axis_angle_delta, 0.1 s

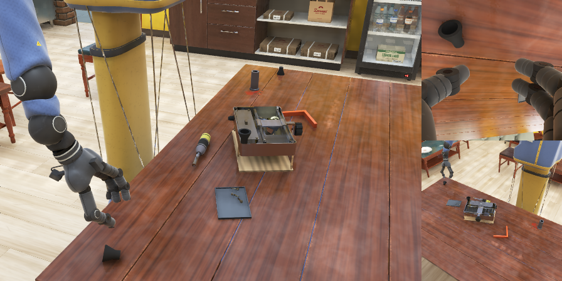R 375 -893 123, 35 25 -90, -20 96 19, 59, tips 0 -42 177, 15 40 178, -15 40 178. Base. Camera 874 -1565 757, -30 82 -48, 94 35 1

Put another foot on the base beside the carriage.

position: -1.6 -3.4 -1.7; rotation: -0.48 -0.47 0.74 8.8; gripper: 5.9; thumb: 0.0 0.0 0.0; index: 0.0 0.0 0.0; middle: 0.0 0.0 0.0
base: 0.0 0.0 0.0
